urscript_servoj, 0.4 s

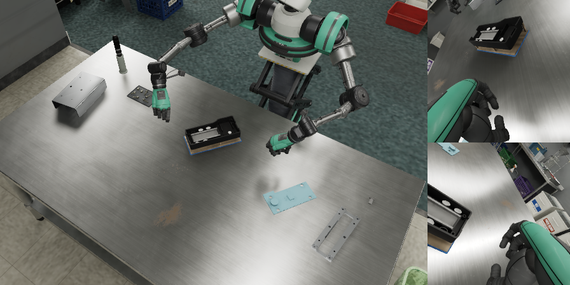R joints 78 35 -50 54 81 -66 -38, 702 -252 139, 7 0 -100, 70 71 5, 17, tips 17 24 106, 17 70 108, 7 44 74, -10 40 66, -22 39 60. L joints 53 44 -34 84 79 -82 -48, 560 238 79, -2 8 -100, -35 93 8, 3, tips 18 -33 103, 19 -60 103, 7 -43 72, -10 -41 63, -21 -39 57. Torso joints 208. Base. Camera 1529 556 1349, -53 -35 -77, -55 83 -1
servoj([1.3613, 0.6114, -0.8806, 0.9488, 1.4158, -1.1462, -0.6700]) # right
rq_move(209) # right
set_thumb([0.017, 0.024, 0.106]) # right
set_index([0.017, 0.070, 0.108]) # right
set_middle([0.007, 0.044, 0.074]) # right
set_ring([-0.010, 0.040, 0.066]) # right
set_little([-0.022, 0.039, 0.060]) # right
servoj([0.9263, 0.7656, -0.5864, 1.4727, 1.3868, -1.4313, -0.8434]) # left
rq_move(247) # left
set_thumb([0.018, -0.033, 0.103]) # left
set_index([0.019, -0.060, 0.103]) # left
set_middle([0.007, -0.043, 0.072]) # left
set_ring([-0.010, -0.041, 0.063]) # left
set_little([-0.021, -0.039, 0.057]) # left
set_torso([0.208])
set_base([0.000, 0.000, 0.0000])

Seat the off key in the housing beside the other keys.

servoj([1.3589, 0.6091, -0.8816, 0.9441, 1.4155, -1.1439, -0.6730]) # right
rq_move(208) # right
set_index([0.018, 0.069, 0.108]) # right
set_ring([-0.010, 0.040, 0.067]) # right
set_little([-0.021, 0.039, 0.060]) # right
servoj([0.9059, 0.8742, -0.5247, 1.2708, 1.6173, -1.5952, -1.3502]) # left
rq_move(217) # left
set_thumb([0.017, -0.026, 0.106]) # left
set_index([0.018, -0.067, 0.107]) # left
set_middle([0.006, -0.044, 0.073]) # left
set_ring([-0.010, -0.041, 0.064]) # left
set_little([-0.021, -0.039, 0.059]) # left
set_torso([0.210])
set_base([0.000, 0.000, -0.0001])
